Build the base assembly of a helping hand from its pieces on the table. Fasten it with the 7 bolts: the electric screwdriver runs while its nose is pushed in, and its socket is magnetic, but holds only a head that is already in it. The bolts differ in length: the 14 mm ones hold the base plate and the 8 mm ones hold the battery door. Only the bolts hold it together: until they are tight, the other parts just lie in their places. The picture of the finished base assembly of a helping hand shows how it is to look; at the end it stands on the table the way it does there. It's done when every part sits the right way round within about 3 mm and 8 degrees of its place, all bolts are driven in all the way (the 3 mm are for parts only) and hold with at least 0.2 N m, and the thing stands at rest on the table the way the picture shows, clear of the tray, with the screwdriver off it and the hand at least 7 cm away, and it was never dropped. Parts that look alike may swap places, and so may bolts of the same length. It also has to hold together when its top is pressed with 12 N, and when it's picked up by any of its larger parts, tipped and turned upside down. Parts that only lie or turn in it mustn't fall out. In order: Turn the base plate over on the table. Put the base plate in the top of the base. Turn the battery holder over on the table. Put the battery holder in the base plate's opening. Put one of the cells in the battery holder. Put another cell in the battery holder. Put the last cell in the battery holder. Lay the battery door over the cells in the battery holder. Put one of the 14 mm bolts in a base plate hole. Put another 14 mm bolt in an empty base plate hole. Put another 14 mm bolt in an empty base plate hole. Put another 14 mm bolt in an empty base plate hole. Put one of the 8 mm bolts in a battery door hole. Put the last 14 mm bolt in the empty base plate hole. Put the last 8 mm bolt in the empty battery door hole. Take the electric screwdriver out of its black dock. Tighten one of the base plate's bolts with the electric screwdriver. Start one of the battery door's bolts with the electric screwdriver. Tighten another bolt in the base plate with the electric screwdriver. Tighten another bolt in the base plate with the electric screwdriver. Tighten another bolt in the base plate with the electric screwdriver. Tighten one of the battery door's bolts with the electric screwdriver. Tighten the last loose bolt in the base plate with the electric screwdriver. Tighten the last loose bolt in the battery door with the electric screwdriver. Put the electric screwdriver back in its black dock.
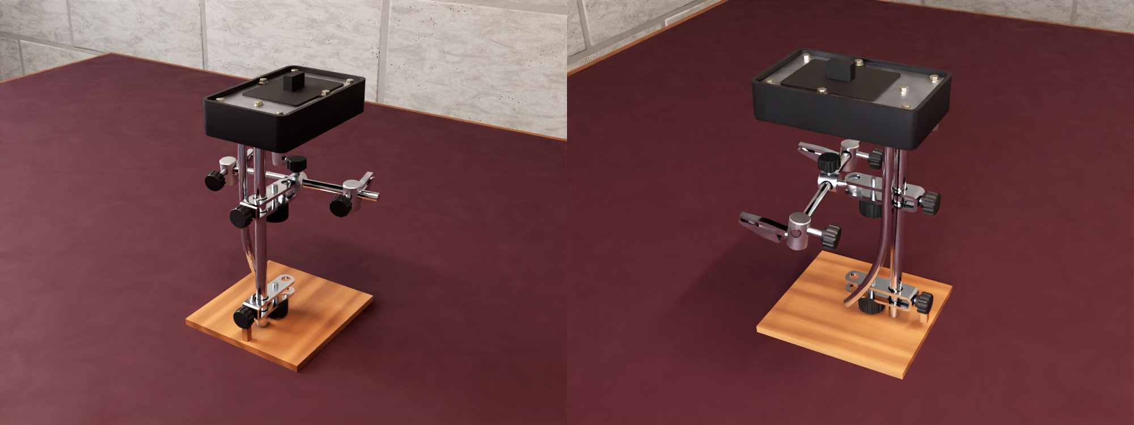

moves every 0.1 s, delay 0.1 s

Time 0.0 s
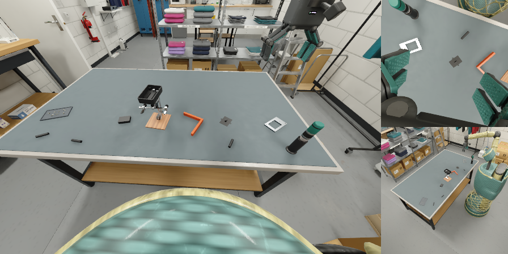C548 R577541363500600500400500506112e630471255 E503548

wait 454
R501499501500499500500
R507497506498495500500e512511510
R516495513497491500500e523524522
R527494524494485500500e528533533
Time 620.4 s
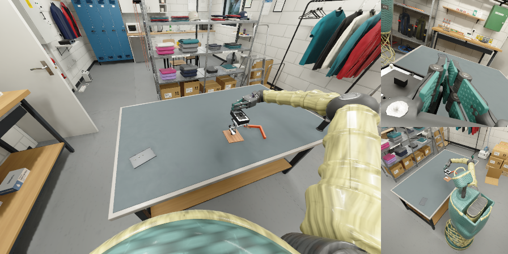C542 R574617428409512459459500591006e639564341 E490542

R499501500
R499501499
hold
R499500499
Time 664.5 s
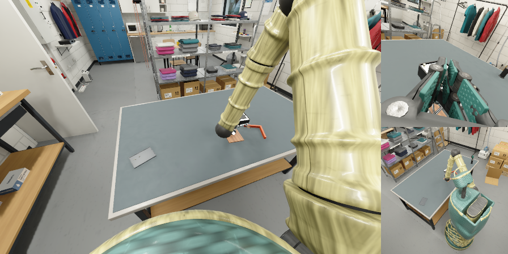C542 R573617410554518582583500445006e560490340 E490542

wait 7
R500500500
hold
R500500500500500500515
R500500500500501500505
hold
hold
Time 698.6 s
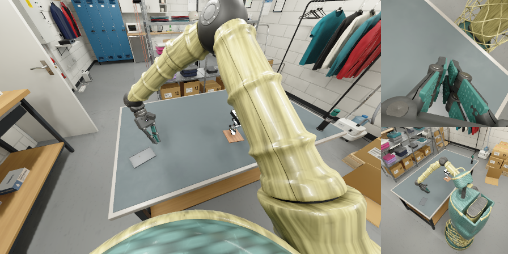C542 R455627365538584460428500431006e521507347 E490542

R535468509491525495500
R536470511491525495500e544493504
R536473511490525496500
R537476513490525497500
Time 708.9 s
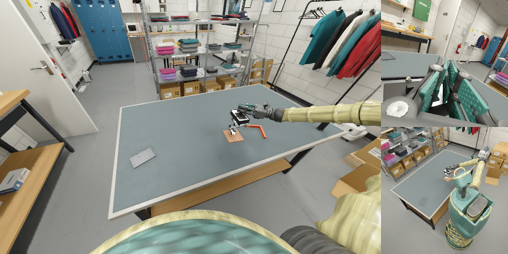C542 R582617425406499535535500594006e662548310 E490542

R499501499
R500501499
hold
R499500500
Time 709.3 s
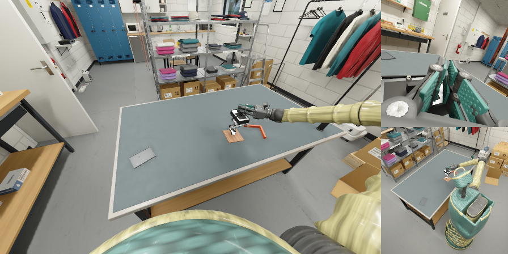C542 R583617424406499535535500594006e662548310 E490542

R499501500
hold
R499501499
hold
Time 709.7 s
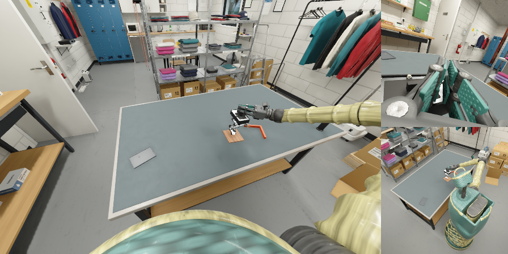C542 R583618425406499535535500594006e662548310 E490542

R499501500
hold
hold
hold
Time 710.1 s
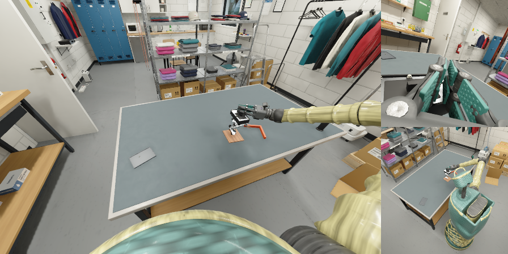C542 R583618425406499535535500594006e662548310 E490542

hold
hold
hold
hold
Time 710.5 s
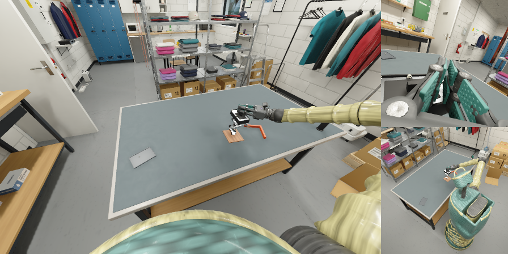C542 R583618425406499535535500594006e662548310 E490542

hold
Re505509496
hold
hold
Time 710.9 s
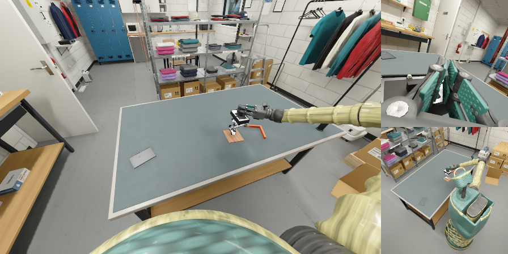C542 R583618425406499535535500594006e663550309 E490542

hold
hold
R499500500
hold
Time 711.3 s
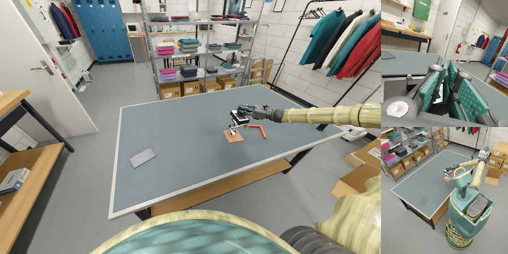C542 R583618425406499535535500594006e663550309 E490542

hold
R499500500500500500504
hold
hold
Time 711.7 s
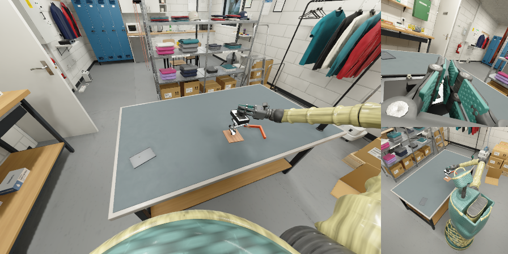C542 R583618425406499535535500594011e663550309 E490542

hold
hold
hold
R500499499
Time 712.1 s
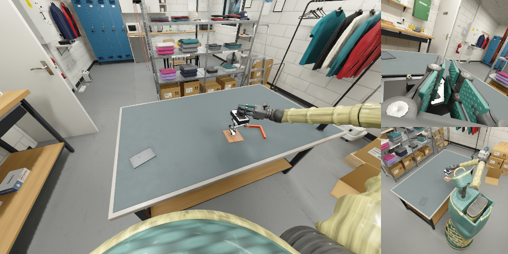C542 R583618425406500535535500594010e663550309 E490542

hold
R499498500
R499497500
R499496500
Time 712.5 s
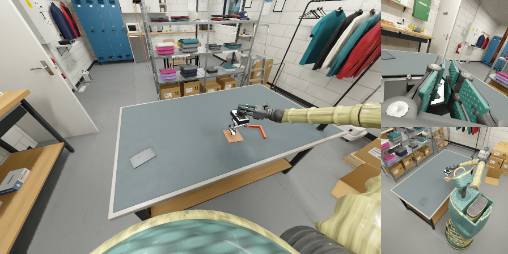C542 R583618425406499535535500594010e663550309 E490542

R499494499
R499494499500500500509
R499496500
hold
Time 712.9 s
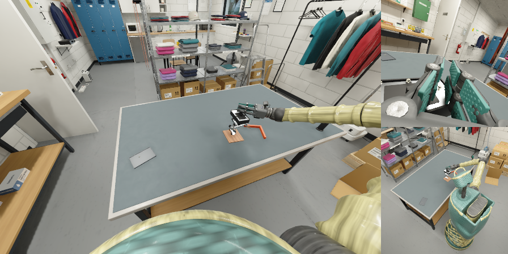C542 R583616425406499535535500594020e663550308 E490542

hold
hold
hold
hold
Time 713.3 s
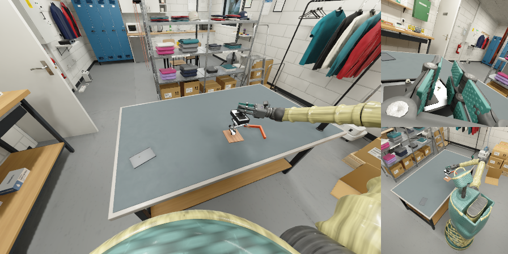C542 R582616425406499535535500594019e663550308 E490542

hold
hold
hold
hold
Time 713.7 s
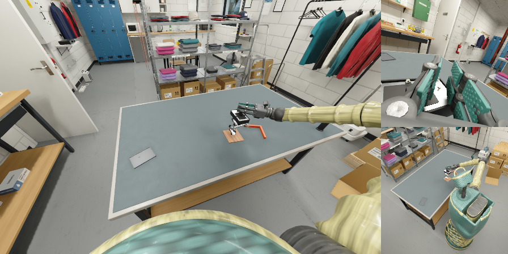C542 R582616425406499535535500594019e663550308 E490542

hold
Re502504498
hold
R500499499
hold
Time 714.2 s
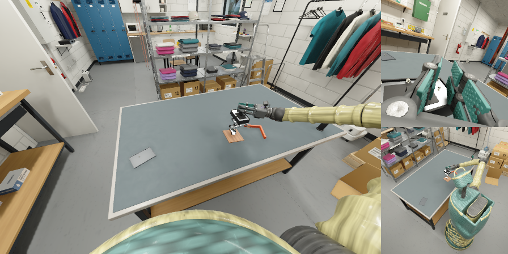C542 R583616425406499535535500594019e664550307 E490542

hold
hold
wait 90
R500498499500500500503
R503492498500500499500
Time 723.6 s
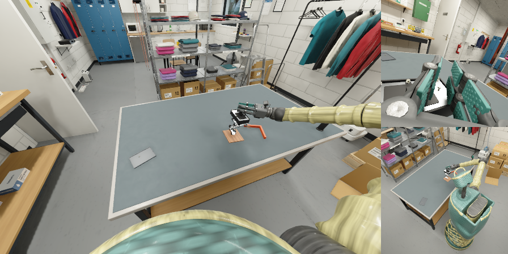C542 R583615425406499535535500594019e664550307 E490542

R503486499500499497504
R496479506497499491500
R488475514495500485500
R481472519494500481500
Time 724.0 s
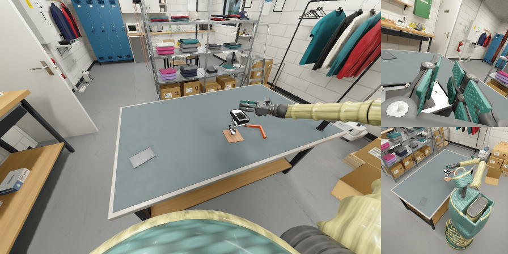C542 R583610425406505534534500594024e663545306 E490542

R476473519493500479500
R474473519493500480500
R476475519493500482500
R482482516495500485500
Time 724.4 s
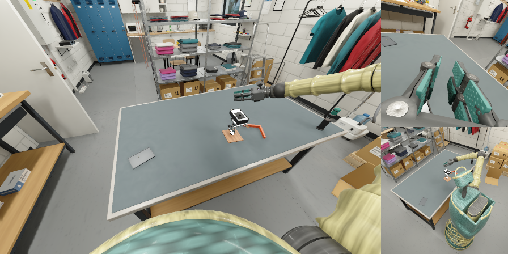C542 R573599433412535532534500594024e644519312 E490542

R488489511497500490500
R496495505
R504501502499501499500
hold
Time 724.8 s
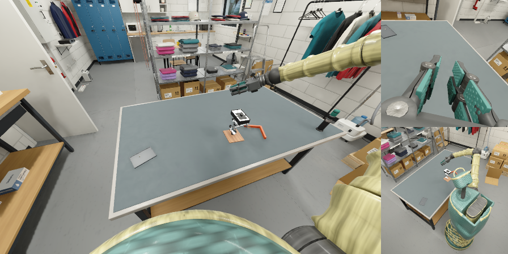C542 R570592439419550529534499594024e634506318 E490542

hold
hold
hold
hold
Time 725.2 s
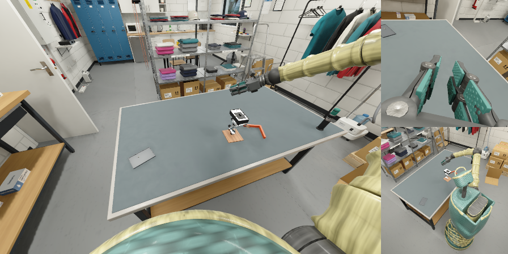C542 R569594439419550530534500594024e630505318 E490542

hold
hold
hold
hold
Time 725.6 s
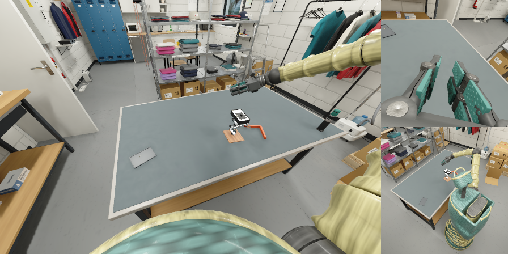C542 R570593439419550530534500594024e633506318 E490542

hold
hold
hold
R501500500
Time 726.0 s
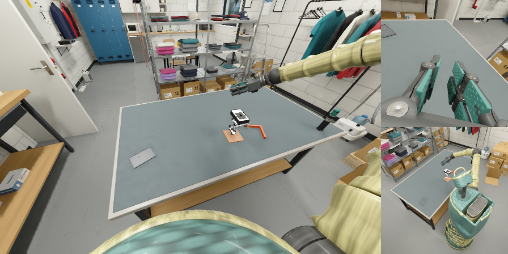C542 R570593439419550530534500594024e633506318 E490542

hold
hold
hold
hold
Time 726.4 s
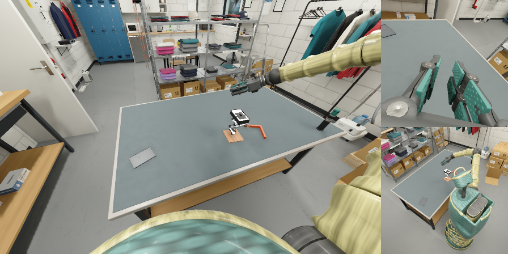C542 R570593439419550530534500594024e633506318 E490542

hold
hold
hold
hold
hold
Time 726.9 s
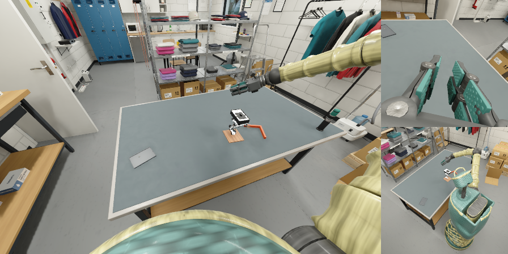C542 R570593439419550530534500594024e633506318 E490542

hold
R498499500501499500500
R494497499501498499500
R488495499501497498500
R481492499501496497500e490494504
R475491498501494496500
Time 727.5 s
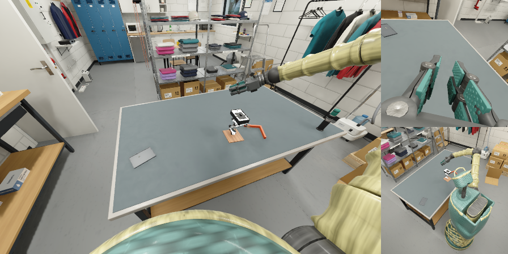C542 R567592439419551528531498595024e630504319 E490542

R470489497502492495500e484490506
R464488496502491494500
R459487494503490494500e478488508
R453487492503489493500e477489508
